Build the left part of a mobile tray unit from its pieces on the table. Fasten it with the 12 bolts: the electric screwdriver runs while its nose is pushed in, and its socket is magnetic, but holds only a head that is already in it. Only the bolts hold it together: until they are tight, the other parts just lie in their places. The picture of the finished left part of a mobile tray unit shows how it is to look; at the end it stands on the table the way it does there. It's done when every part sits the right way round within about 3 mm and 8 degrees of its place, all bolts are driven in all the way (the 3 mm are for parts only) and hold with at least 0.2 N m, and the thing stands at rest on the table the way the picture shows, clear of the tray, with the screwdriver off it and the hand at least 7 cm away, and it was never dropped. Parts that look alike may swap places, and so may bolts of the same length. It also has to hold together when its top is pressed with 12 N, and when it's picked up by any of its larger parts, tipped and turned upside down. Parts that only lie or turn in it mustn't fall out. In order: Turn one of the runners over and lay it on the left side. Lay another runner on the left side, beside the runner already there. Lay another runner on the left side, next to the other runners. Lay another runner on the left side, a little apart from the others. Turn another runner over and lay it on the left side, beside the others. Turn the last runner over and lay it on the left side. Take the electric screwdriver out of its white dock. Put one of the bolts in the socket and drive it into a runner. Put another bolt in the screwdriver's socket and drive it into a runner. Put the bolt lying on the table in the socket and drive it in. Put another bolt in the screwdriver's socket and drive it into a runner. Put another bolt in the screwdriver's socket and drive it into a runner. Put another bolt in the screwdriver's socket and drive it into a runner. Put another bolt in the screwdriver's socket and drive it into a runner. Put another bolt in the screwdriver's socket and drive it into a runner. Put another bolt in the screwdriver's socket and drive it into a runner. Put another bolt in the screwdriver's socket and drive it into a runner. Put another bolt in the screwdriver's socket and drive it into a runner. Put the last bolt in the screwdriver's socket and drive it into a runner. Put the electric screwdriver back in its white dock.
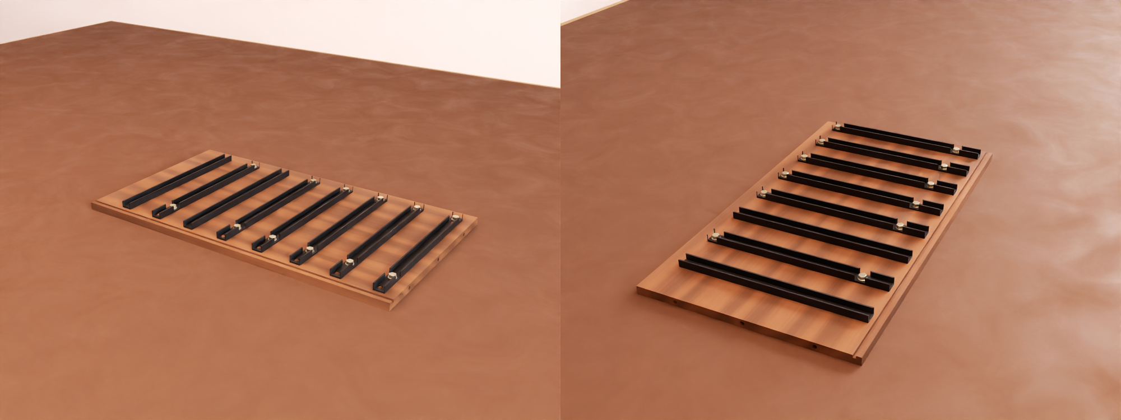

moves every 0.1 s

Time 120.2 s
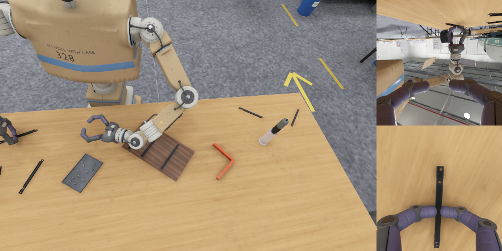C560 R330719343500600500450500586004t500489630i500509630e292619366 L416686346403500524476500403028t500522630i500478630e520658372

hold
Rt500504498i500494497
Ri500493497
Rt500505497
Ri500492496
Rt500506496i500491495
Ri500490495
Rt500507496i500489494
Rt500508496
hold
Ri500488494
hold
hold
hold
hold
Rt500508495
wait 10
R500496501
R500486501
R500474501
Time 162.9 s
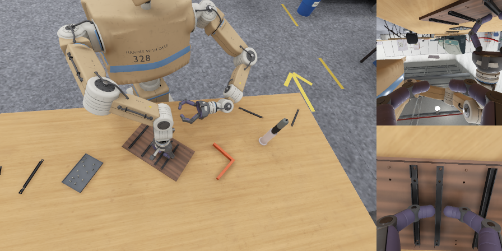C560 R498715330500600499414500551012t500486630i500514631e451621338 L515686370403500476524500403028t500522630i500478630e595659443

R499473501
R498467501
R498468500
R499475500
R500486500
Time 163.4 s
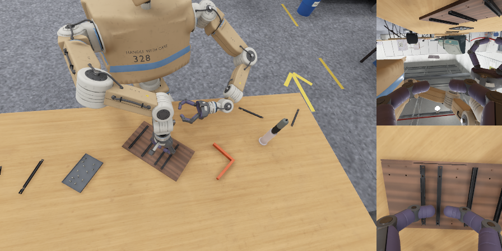C560 R498702330500600499414501551012t500486630i500514631e449612338 L515686371403500476524500403028t500522630i500478630e595659443

R500494501
hold
hold
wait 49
B498492493
B495478480
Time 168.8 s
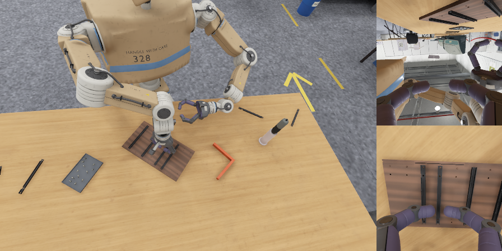C560 R497701330499600499414500552012t500486630i500514631e447611338 L514686370403500476524500403028t500522630i500478630e594659441

B492463467
R494499499 B490455460
B490456461
B492463467
B496479481
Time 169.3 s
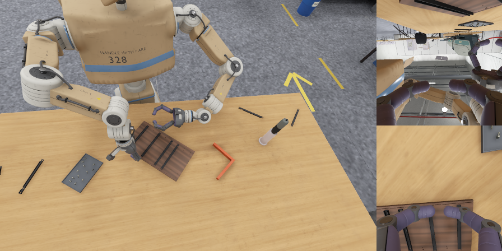C560 R461701321500600499421501562012t500486630i500514631e414611337 L483686360401500489511500401028t500522630i500478630e573659421

B498487488
B498480481
B498467468
B497457459
B496454457
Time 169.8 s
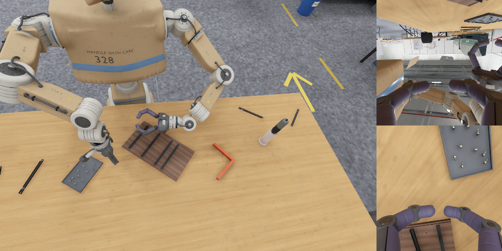C560 R438701317500600499428500569012t500486630i500514631e391611337 L463686353400500498502500400028t500522630i500478630e557659405

B497462463
B499477477
hold
hold
hold
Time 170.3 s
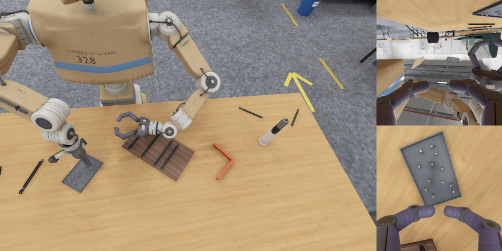C560 R420701315500600499433500574012t500486630i500514631e375611338 L447686349400500505495500400028t500522630i500478630e545659395

hold
hold
hold
hold
hold
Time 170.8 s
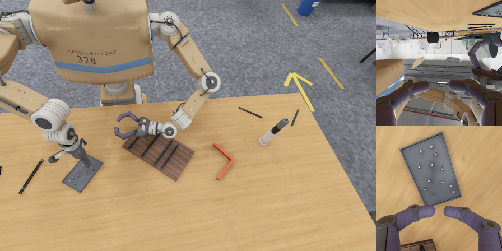C560 R419701315500600499433500574012t500486630i500514631e374611338 L447686349400500505495500400028t500522630i500478630e544659395

hold
hold
hold
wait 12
R496499501500499500500t500497500i500503500
R485498498500496500500
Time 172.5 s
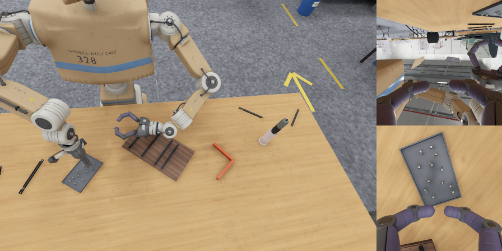C560 R418701315500600499432500573015t500484630i500516631e374611338 L447686349400500505495500400028t500522630i500478630e545659395

R472497495500493500500
R459496491500489500500
R450497488500486500500
R444498486500484500500
R444501486500484500500
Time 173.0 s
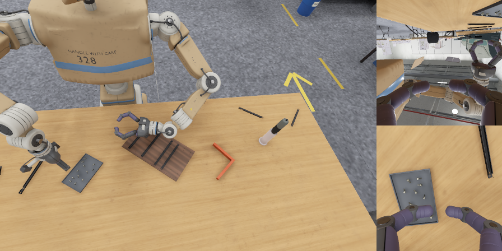C560 R395700308500600499417500556018t500483630i500517631e357608337 L447686349400500505495500400028t500522630i500478630e545659395

R445505484500484500500
R447508484500484500500
R448511485500484500500
R448513487500485500500e477516503
R458514490500487501500
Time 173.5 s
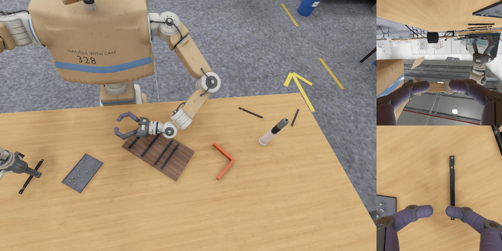C560 R368706299501600500405501531018t500483630i500517631e341611339 L447686349400500505495500400028t500522630i500478630e545659395

R467514493499490501500e488518501
R482513496499494500500
R494513499
R500508500
R501502501
